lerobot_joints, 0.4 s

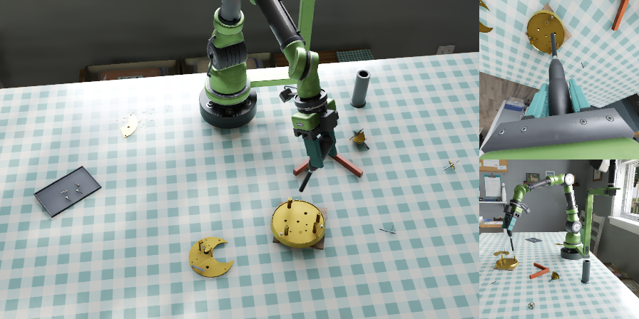R joints -19 7 1 102 -8 56 -40, 423 173 1007, 35 22 -91, -65 75 -7, 39. Camera 1229 -98 1974, -64 7 -76, 11 99 0
{"j1.pos": -19.0, "j2.pos": 7.3, "j3.pos": 1.1, "j4.pos": 101.6, "j5.pos": -8.3, "j6.pos": 55.5, "j7.pos": -39.9, "grip.pos": 42}

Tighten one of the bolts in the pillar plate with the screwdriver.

{"j1.pos": -13.8, "j2.pos": 8.7, "j3.pos": -3.4, "j4.pos": 103.0, "j5.pos": -1.5, "j6.pos": 45.0, "j7.pos": -32.5, "grip.pos": 0}
